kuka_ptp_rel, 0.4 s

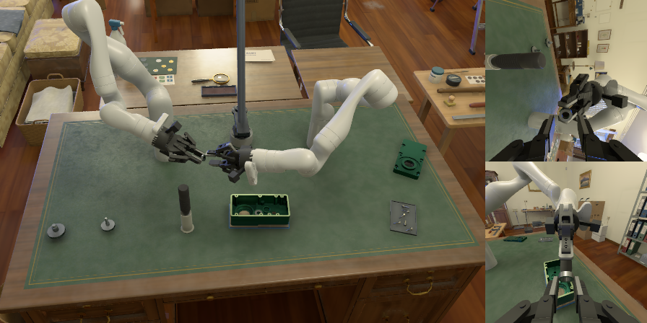R joints -79 29 -58 141 -70 50 150, 376 -204 289, 40 85 -34, 90 -43 0, 21. L joints -4 54 -50 89 -48 54 28, 404 -144 300, -41 -87 -26, -11 -23 97, 33. Camera 1457 -208 1349, -70 10 -71, 12 99 2

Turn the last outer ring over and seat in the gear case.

R: GRIP(16.5)
L: PTP_REL {A1 1.98, A2 0.81, A3 -0.04, A4 -0.41, A5 -0.26, A6 -1.34, A7 0.21}
L: GRIP(32.9)
